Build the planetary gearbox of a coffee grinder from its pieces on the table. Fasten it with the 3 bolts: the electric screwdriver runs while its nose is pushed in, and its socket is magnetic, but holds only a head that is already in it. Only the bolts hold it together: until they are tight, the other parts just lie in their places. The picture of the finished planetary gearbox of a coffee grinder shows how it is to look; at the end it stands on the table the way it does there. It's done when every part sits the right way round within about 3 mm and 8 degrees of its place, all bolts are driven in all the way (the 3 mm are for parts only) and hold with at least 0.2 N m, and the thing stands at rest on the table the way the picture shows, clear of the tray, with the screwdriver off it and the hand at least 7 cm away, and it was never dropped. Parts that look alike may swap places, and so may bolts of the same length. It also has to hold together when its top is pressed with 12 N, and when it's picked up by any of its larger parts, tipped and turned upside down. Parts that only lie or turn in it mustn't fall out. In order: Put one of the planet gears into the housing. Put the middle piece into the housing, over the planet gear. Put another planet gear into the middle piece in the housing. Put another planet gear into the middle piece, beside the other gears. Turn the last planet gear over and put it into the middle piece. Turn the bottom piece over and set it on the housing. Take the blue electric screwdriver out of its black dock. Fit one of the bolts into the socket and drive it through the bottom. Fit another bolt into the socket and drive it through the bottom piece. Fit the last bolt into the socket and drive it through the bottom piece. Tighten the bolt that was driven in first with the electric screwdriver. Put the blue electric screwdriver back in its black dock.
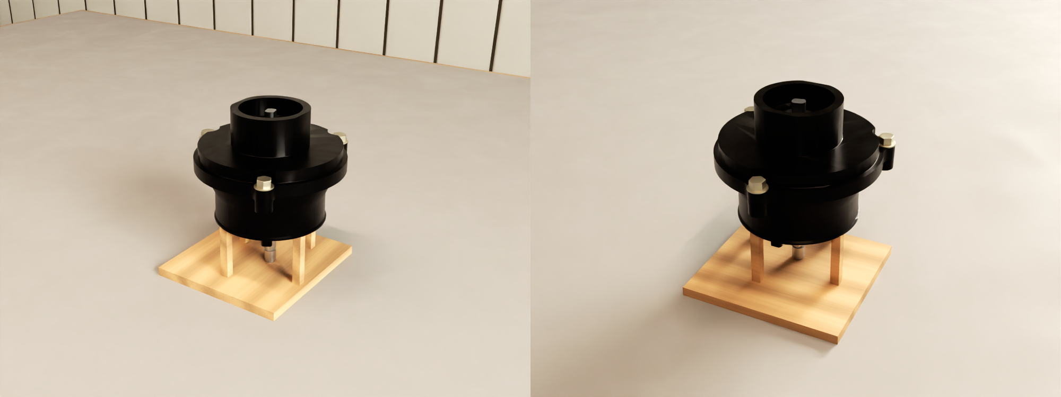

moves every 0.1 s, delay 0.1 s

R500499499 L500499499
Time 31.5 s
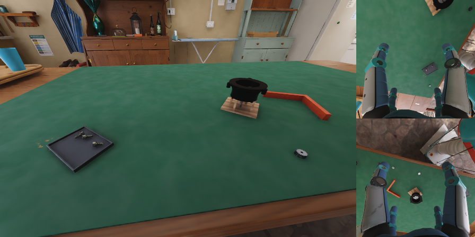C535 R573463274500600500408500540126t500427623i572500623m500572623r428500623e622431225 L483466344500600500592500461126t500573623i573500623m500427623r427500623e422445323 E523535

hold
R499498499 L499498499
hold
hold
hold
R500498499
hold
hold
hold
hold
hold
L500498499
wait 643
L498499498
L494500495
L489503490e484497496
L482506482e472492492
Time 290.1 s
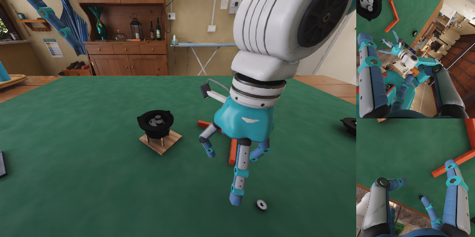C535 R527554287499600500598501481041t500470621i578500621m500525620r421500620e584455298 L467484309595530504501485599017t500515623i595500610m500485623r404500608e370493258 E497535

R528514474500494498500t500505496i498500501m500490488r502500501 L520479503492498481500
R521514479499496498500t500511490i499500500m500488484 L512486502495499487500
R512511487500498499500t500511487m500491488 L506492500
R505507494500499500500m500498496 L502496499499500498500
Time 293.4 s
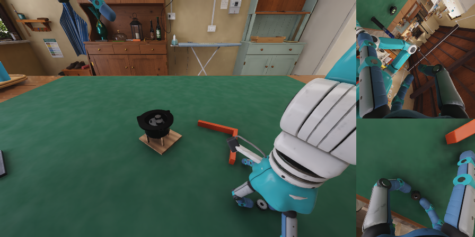C535 R541574275500600500599500490028t500479610i596500609m500521611r407500612e590473298 L477473311600500505495500600017t500515623i595500610m500485623r404500608e377503262 E497535

hold
hold
Rt500500502
hold
Rm500500502
Rt500500502
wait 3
Rm500501501
Rt500504500m500495500
hold
Rt500504500
Rt500503501m500496501
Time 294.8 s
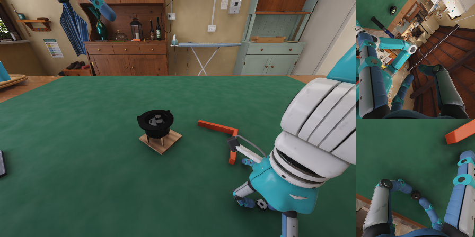C535 R541574275500600500599500490022t500482611i596500609m500518611r407500612e591473298 L477473311600500505495500600017t500515623i595500610m500485623r404500608e377503262 E497535

Rt500503501m500496501
Rt500503501m500496501
Rt500501501m500500501
R501500499t500502498i499500501m500495497r497500498
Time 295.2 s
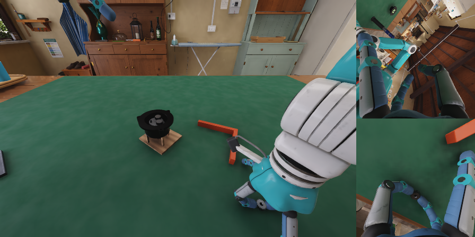C535 R541574275500600500599500490016t500485611i596500609m500514611r407500612e591473298 L477473311600500505495500600017t500515623i595500610m500485623r404500608e377503262 E497535

R501496499t500505496i495500504m500490493r500500499
R502491499t500508494m500486490r503500502
R501487499i495500504r505500504
R501487498t500508495i495500504r505500504
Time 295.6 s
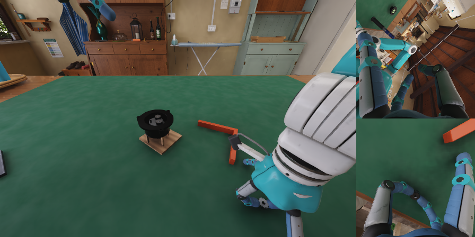C535 R541571274500600500599500490014t500486610i592500612m500513610r408500612e591472298 L477473311600500505495500600017t500515623i595500610m500485623r404500608e377503262 E497535

R500492499i495500504r505500504
Ri494500504r506500504
R500498500i494500504r506500504
Ri494500504r505500503
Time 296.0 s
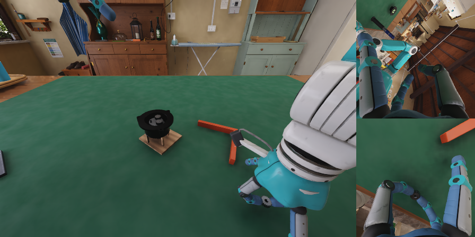C535 R541569274500600500599500490014t500486610i587500616m500513610r413500616e592469298 L477473311600500505495500600017t500515623i595500610m500485623r404500608e377503262 E497535

Ri494500503m500487492r505500503
Ri495500503
Ri496500502r503500502
Ri496500502m500487491
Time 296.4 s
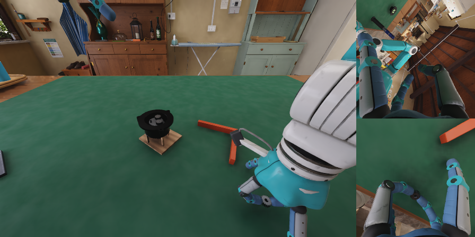C535 R541569275500600500599499490013t500486610i580500620m500513610r419500620e592469298 L477473311600500505495500600017t500515623i595500610m500485623r404500608e377503262 E497535

Rt500509494i497500501
Rr500500499
Ri498500501r499500499
Rr500500499
Rr503500501
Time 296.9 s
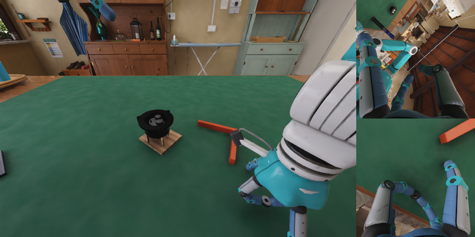C535 R541569275500600500599499490013t500486610i576500622m500513610r421500620e592469298 L477473311600500505495500600017t500515623i595500610m500485623r404500608e377503262 E497535

hold
Rr503500502
Rr502500501
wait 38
Lt500504502m500496502
Lt500520505m500480505
